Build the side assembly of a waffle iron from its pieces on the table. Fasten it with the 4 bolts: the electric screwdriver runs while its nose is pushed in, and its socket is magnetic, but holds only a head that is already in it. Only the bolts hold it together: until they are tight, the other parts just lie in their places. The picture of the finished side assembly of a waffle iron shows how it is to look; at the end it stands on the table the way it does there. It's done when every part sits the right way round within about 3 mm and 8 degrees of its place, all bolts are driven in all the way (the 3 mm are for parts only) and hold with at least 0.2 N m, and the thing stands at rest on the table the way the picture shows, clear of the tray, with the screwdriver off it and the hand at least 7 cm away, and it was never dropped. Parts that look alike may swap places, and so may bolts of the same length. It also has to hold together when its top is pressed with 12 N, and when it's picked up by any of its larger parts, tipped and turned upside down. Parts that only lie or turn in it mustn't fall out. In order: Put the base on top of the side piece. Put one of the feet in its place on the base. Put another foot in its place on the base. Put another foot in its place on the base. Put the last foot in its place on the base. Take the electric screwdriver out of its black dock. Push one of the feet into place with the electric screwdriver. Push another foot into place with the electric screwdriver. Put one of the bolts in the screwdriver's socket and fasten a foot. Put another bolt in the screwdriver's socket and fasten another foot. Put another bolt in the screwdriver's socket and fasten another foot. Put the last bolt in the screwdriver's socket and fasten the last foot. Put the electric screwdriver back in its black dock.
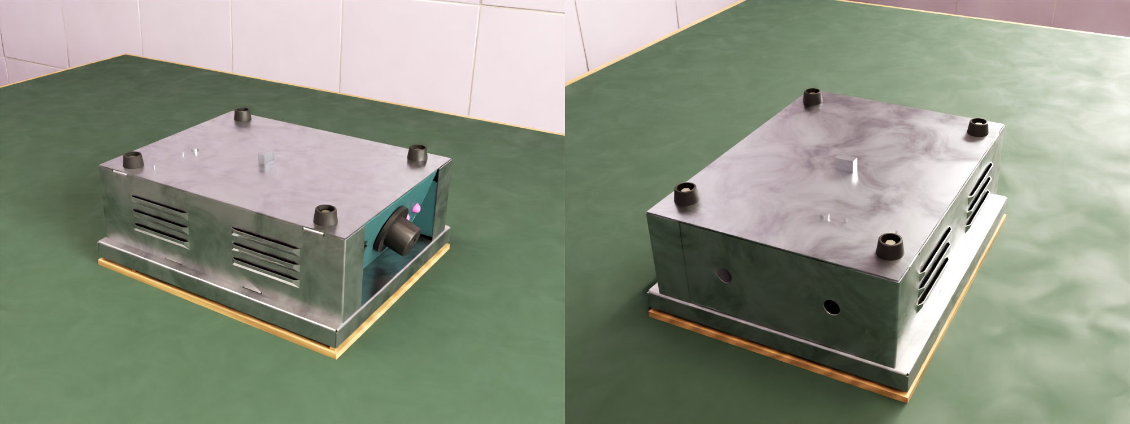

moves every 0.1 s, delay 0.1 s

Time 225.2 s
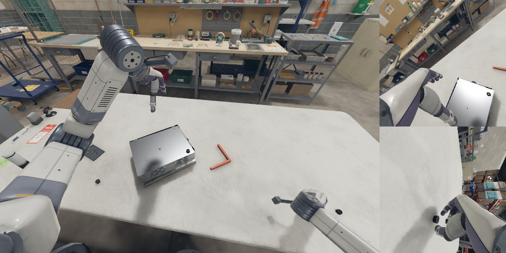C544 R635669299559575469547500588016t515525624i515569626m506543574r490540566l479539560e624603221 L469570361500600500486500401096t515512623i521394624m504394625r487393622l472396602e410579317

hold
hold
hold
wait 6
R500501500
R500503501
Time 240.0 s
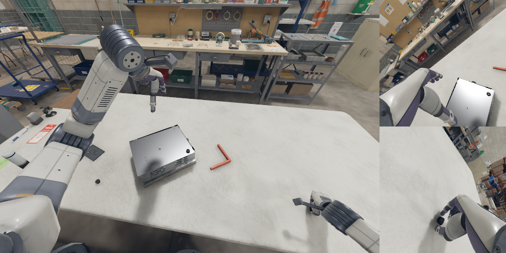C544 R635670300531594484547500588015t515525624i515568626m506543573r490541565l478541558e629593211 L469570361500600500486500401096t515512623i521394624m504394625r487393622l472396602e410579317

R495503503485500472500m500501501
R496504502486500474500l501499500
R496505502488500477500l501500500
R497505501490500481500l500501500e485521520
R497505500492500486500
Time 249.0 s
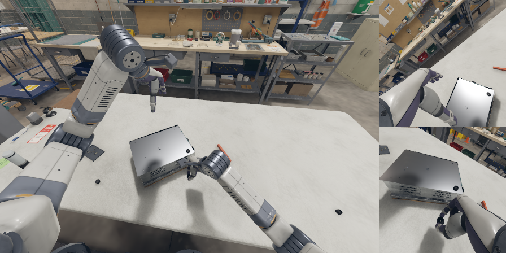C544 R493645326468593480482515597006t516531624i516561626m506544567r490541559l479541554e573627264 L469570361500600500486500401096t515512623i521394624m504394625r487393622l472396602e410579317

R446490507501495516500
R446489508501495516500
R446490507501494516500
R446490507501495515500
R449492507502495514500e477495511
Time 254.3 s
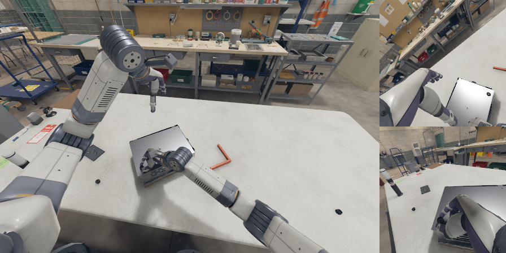C544 R446640332434570474463500593006t516531624i516561626m506544567r490541559l479541554e555622277 L469570361500600500486500401096t515512623i521394624m504394625r487393622l472396602e410580317

R500507500
R500506500
R500506500
R500504501
R500503500
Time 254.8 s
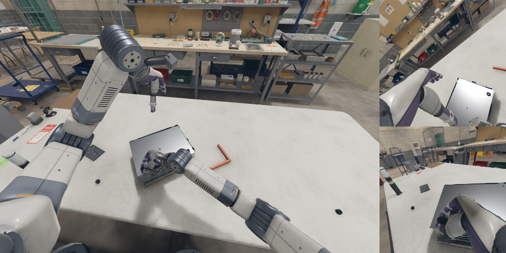C544 R446643332434570474463500593006t516531624i516561626m506544567r490541559l479541554e556622277 L469570361500600500486500401096t515512623i521394624m504394625r487393622l472396602e410580317

R500503500
R500503500
R500503500
R500503500
R500503500
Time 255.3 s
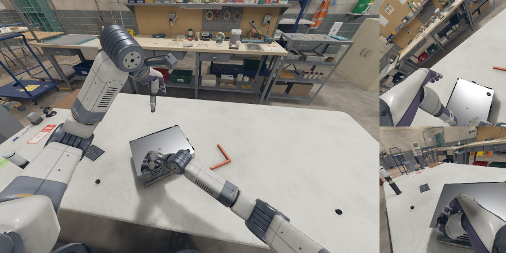C544 R446644332434570474463499593006t516531624i516561626m506544567r490541559l479541554e556622277 L469570361500600500486500401096t515512623i521394624m504394625r487393622l472396602e410580317

R500500500
hold
Rt499504499
hold
hold
hold
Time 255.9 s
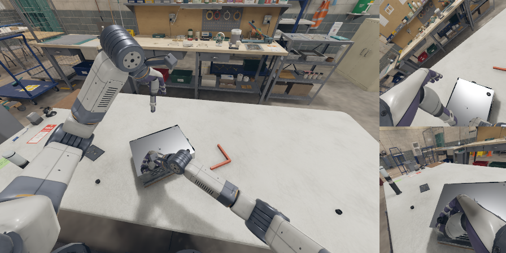C544 R446644332434570474463499593006t516531624i516561626m506544567r490541559l479541554e556622277 L469570361500600500486500401096t515512623i521394624m504394625r487393622l472396602e410580317

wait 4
Ri500494498
hold
hold
hold
Ri501495499
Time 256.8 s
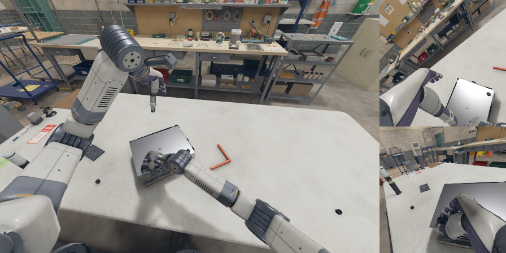C544 R446644332434570474463499593006t516531624i515561625m506544567r490541559l479541554e556622277 L469570361500600500486500401096t515512623i521394624m504394625r487393622l472396602e410580317

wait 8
Rt499505499
hold
hold
hold
hold
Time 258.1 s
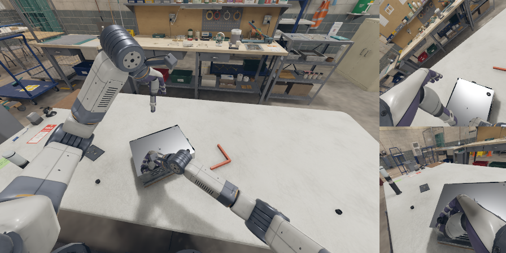C544 R446644332434570474463500593006t516531624i516561626m506544567r490541559l479541554e556622277 L469570361500600500486500401096t515512623i521394624m504394625r487393622l472396602e410580317

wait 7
Rt499502499i500497499
Rt500499500i500501500
Rt500497500i500502500
Rt500496500i500504500
Rt500494500i500507500m500500502r500500502l500500502
Rt499496500i499506500m500499505r500499504l500499503
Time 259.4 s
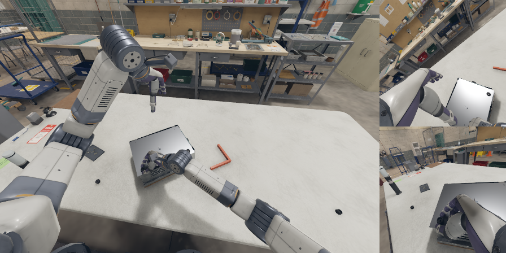C544 R446644332434570474463500593012t516527624i516565626m506544567r490541560l479541554e556622277 L469570361500600500486500401096t515512623i521394624m504394625r487393622l472396602e410580317

Ri499505500m500500506r500499505l500499504
Rm500500505r500499504l500499503
R500500500l500499502
R500499500r500500502
R500497500t500501500m500500501l500500501
R500494500i500499500
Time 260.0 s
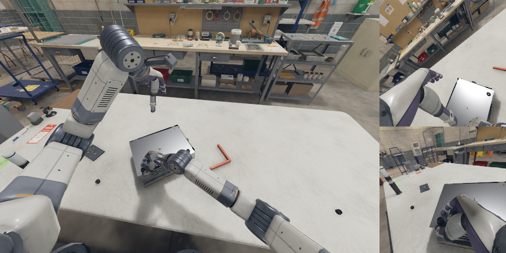C544 R446644332434570474463500593017t515525624i515570626m506544574r490540566l479539559e556622277 L469570361500600500486500401096t515512623i521394624m504394625r487393622l472396602e410580317

R500491500
R500489500
R500490500i500499500
R500493500
hold
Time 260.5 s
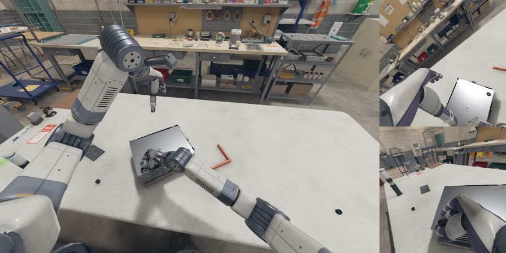C544 R446639332434570474463499593015t515526624i515569626m506544574r490540566l478539559e556621278 L469570361500600500486500401096t515512623i521394624m504394625r487393622l472396602e410580317

hold
hold
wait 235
R505499500499501499500
R517499500498505498500
R532500500497509497500
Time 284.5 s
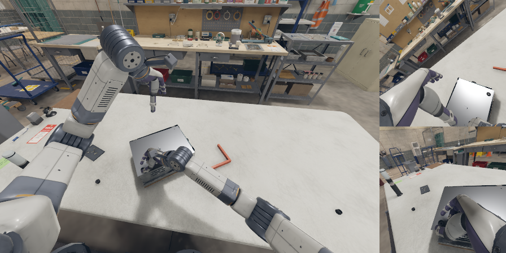C544 R449639332434571475465501594015t515526624i515568626m506544574r490540566l478539559e558622277 L469570361500600500486500401096t515512623i521394624m504394625r487393622l472396602e410580317

R547502500496514496500
R555502500495516495500
R559504499494517494500
R559505499494516494500e534505480
R558506499495516494500
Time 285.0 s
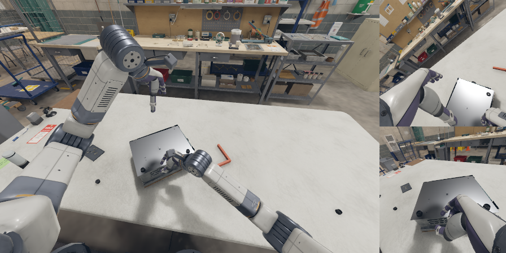C544 R474640332435574486490511599015t515526624i515568626m506544574r490540566l478539559e572626267 L469570361500600500486500401096t515512623i521394624m504394625r487393622l472396602e410580317

R557506499495516494500
R557506497494516494500
R558506496494516495500
R558506496495516495500e530496479
R559507496495516494500
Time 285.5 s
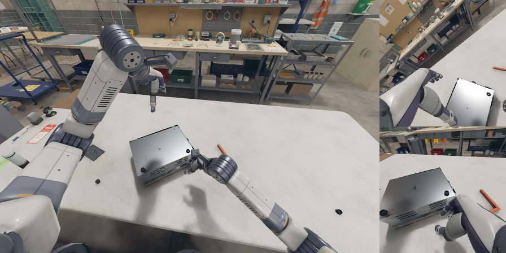C544 R502643331439579496518519596015t515526624i515568626m506544574r490540566l478539559e586627257 L469570361500600500486500401096t515512623i521394624m504394625r487393622l472396602e410580317

R558506496495516494500
R558507495494516494500
R557506494495515495500
R557506493495515494500e527490480
R558506491495515494500
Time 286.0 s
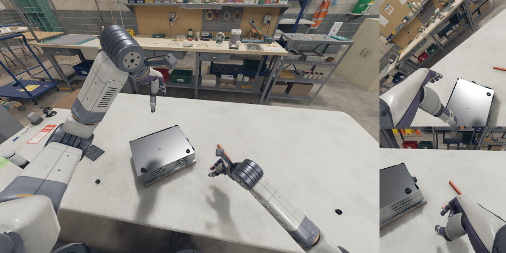C544 R530646329447585505545523586015t515526624i515568626m506544574r490540566l478539559e599623246 L469570361500600500486500401096t515512623i521394624m504394625r487393622l472396602e410580317

R557507491495516495500
R556507491495516495500
R555507491495515495500e522486482
R556506491494515494500
R557506490494515494500
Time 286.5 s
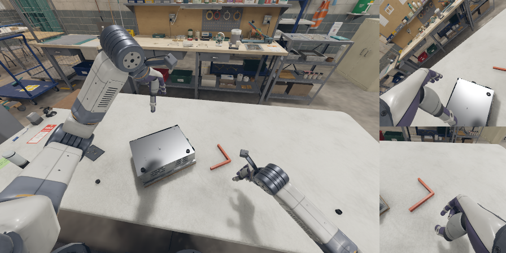C544 R558649325456589510567525570015t515526624i515568626m506544574r490540566l478539559e611617237 L469570361500600500486500401096t515512623i521394624m504394625r487393622l472396602e410580317

R556506489495516494500
R556506489495516495500
R555506489495515495500e517483485
R556506488495515495500
R556507487495516494500
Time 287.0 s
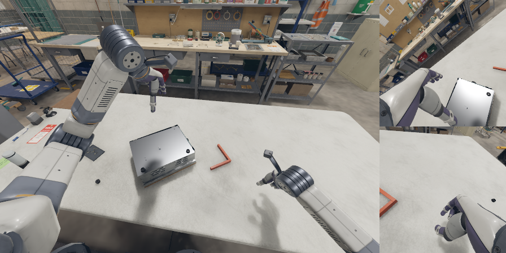C544 R586652320467594512585524548015t515526624i515568626m506544574r490540566l478539559e619609229 L469570361500600500486500401096t515512623i521394624m504394625r487393622l472396602e410580317

R555507485495516494500
R555506485495516494500e513483489
R556505485495515494500
R556505485494515495500
R556506484494516495500
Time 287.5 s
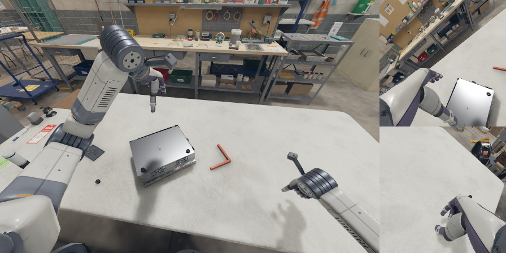C544 R613656313479597511596518522015t515526624i515568626m506544574r490540566l478539559e625601223 L469570361500600500486500401096t515512623i521394624m504394625r487393622l472396602e410580317

R555507484495516494500
R554507484495516494500
R554507484495516494500
R554508483494517494500e505493501
R554508482495517494500
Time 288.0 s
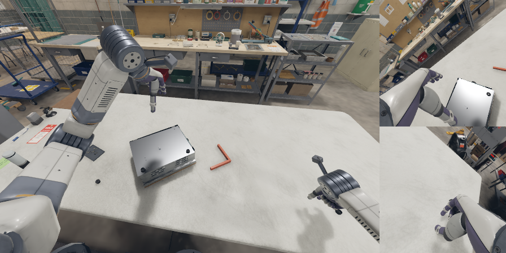C544 R640659305490599507599510494015t515526624i515568626m506544574r490540566l478539559e627598221 L469570361500600500486500401096t515512623i521394624m504394625r487393622l472396602e410580317

R552508483495516494500
R546509484495514495500
R538509486496512496500
R529509489497509496500
R519507493498506497500
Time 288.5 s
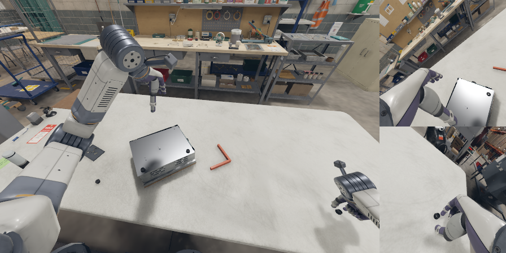C544 R662663298499600501596502471015t515526624i515568626m506544574r490540566l478539559e628598223 L469570361500600500486500401096t515512623i521394624m504394625r487393622l472396602e410580317

R509503497
hold
R500500499
hold
hold
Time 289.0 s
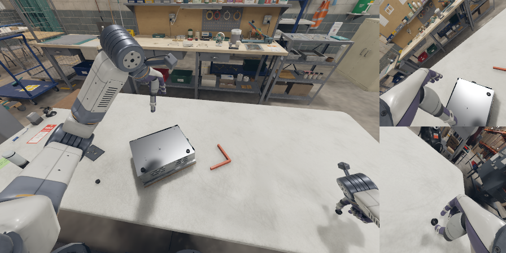C544 R664664297500600500595500469015t515526624i515568626m506544574r490540566l478539559e627598224 L469570361500600500486500401096t515512623i521394624m504394625r487393622l472396602e410580317

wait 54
R500503500
R501505501
R501507501
R500506501
R499506501
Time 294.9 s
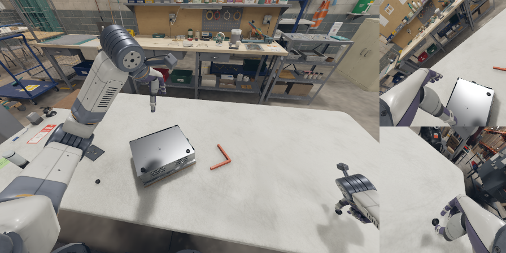C544 R664667297500600500595500469015t515526624i515568626m506544574r490540566l478539559e627599225 L469570361500600500486500401096t515512623i521394624m504394625r487393622l472396602e410580317

R500506501
R500507500
R500506500
R500505500
R500504501
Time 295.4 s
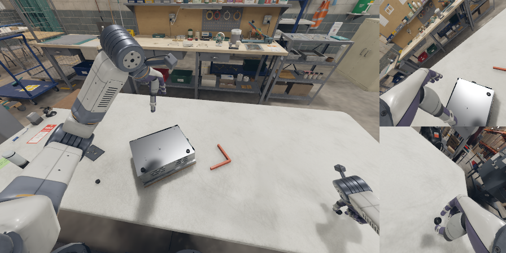C544 R664669297500600500595500469015t515526624i515568626m506544574r490540566l478539559e626601225 L469570361500600500486500401096t515512623i521394624m504394625r487393622l472396602e410580317

R500504500
R500504500
R500503500
R500503500
R500503500
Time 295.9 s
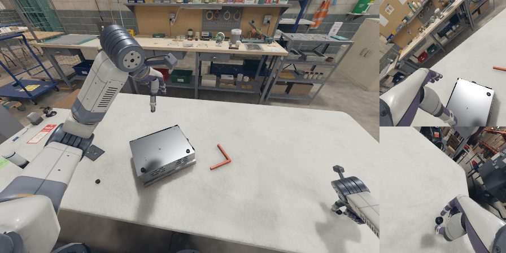C544 R664671297500600500595500469015t515526624i515568626m506544574r490540566l478539559e625601226 L469570361500600500486500401096t515512623i521394624m504394625r487393622l472396602e410580317

R500503500
R500500500
hold
hold
hold
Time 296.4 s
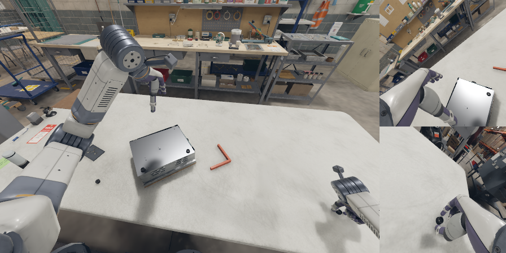C544 R664671297500600500595500469015t515526624i515568625m506544574r490540566l478539559e625602226 L469570361500600500486500401096t515512623i521394624m504394625r487393622l472396602e410580317

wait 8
Rt500504500i500495500
hold
Rt499504500i500495500
Rt500502499i501497499
Rt500505499i501494498m500500497r500500497l501500498
Ri501494498
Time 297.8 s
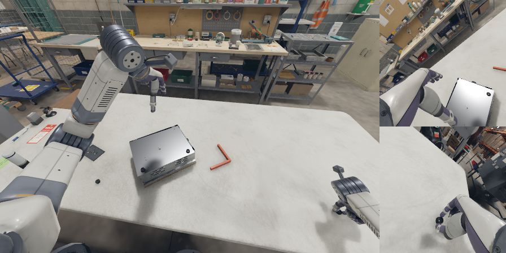C544 R664671297500600500595500469008t515530624i516563625m506544574r490540566l478539559e625602226 L469570361500600500486500401096t515512623i521394624m504394625r487393622l472396602e410580317

Rm500500497r500500497l501500497
Rt500504499m500500497r500500497
Rm500500497r500500497l500500498
Rm500500497l500500498
Rm500500497r500501498l500501498
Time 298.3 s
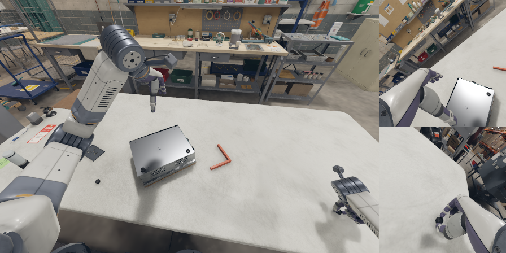C544 R664671297500600500595500469006t515531624i516561625m506544569r490540561l479539555e625602226 L469570361500600500486500401096t515512623i521394624m504394625r487393622l472396602e410580317

hold
Rl500501499
Rr499501499
hold
hold
Rt501504499
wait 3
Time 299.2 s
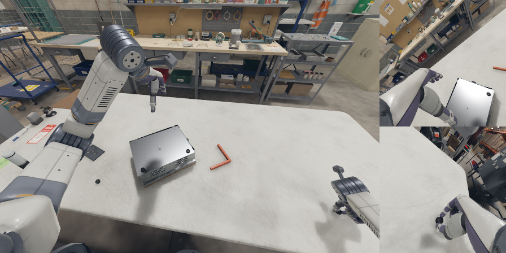C544 R664671297500600500595500469006t515531624i516561625m507544567r490542559l479541554e625602226 L469570361500600500486500401096t515512623i521394624m504394625r487393622l472396602e410580317

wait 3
Rt500504499
hold
Ri500497500
hold
hold
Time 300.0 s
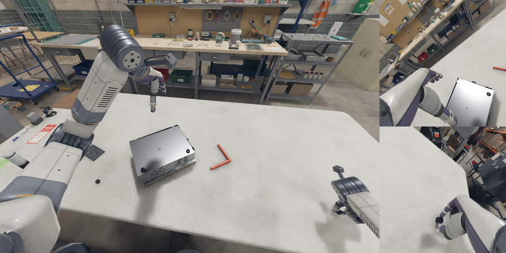C544 R664671297500600500595500469006t515531624i515562625m507544566r490542559l479541554e625602226 L469570361500600500486500401096t515512623i521394624m504394625r487393622l472396602e410580317

Rt500505499i501495499
hold
hold
hold
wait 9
R500497500
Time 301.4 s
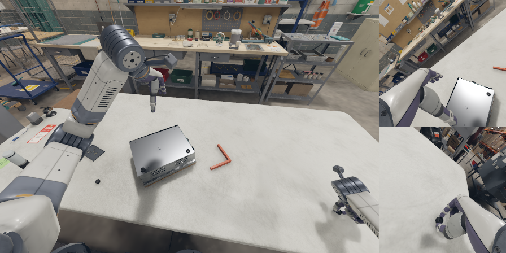C544 R664671297500600500595500469006t515531624i516561625m507544566r490542559l479541554e625602226 L469570361500600500486500401096t515512623i521394624m504394625r487393622l472396602e410580317

R500488500
R500478500
R500470500
R500469500
R500474500
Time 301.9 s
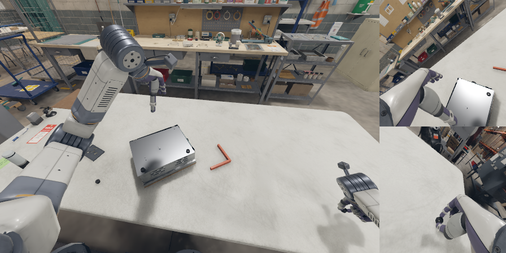C544 R664661297500600500595500469006t515531624i516562625m507544566r490542559l479541554e628597224 L469570361500600500486500401096t515512623i521394624m504394625r487393622l472396602e410580317

R501482500
hold
R501497500
Ri500494498
hold
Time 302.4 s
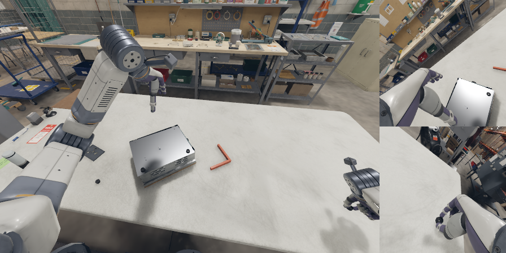C544 R664656297500600500595500469006t515531624i516561625m507544566r490542559l479541554e629595223 L469570361500600500486500401096t515512623i521394624m504394625r487393622l472396602e410580317

hold
Ri501495499
hold
hold
hold
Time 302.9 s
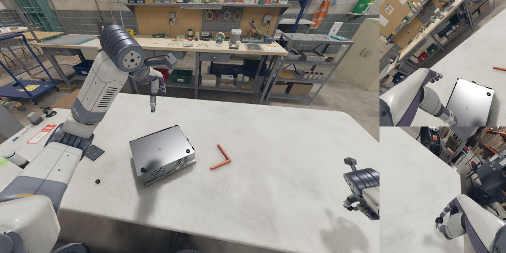C544 R664656297500600500595500469006t515531624i516561625m507544566r490542559l479541554e629595223 L469570361500600500486500401096t515512623i521394624m504394625r487393622l472396602e410580317

hold
B500505500
B500514500
B500526500
B500537500
B500547500
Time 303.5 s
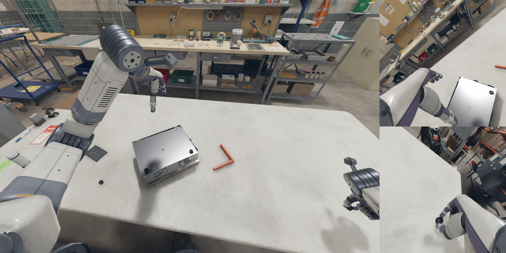C544 R664657297500600500595500469006t515531624i516561625m507544566r490542559l479541554e628595223 L469570361500600500486500401096t515512623i521394624m504394625r487393622l472396602e409580317

B500555500
B500561500
B501566499
R499499500 B501569499
B500570500
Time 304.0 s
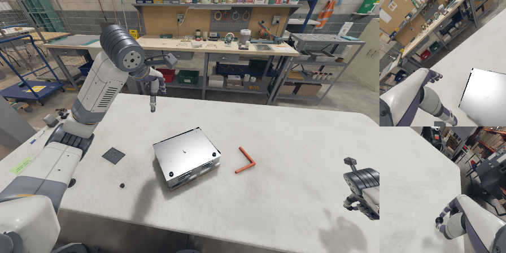C544 R664656297500600500595500469006t515531624i516561625m507544566r490542559l479541554e629595223 L469570361500600500486500401096t515512623i521394624m504394625r487393622l472396602e409580317

B499569500
B500567500
B500562500
B500555500
B500548500
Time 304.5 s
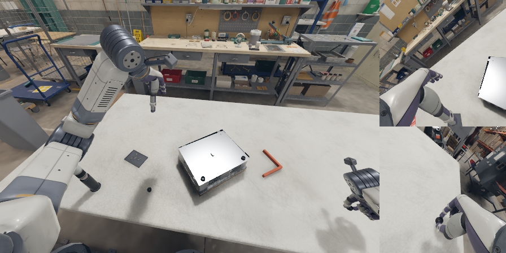C544 R665656297500600500595500469006t515531624i516561625m507544566r490542559l479541554e630595223 L469570361500600500486500401096t515512623i521394624m504394625r487393622l472396602e410580317

B500538499
B500528500
B500517500
hold
hold
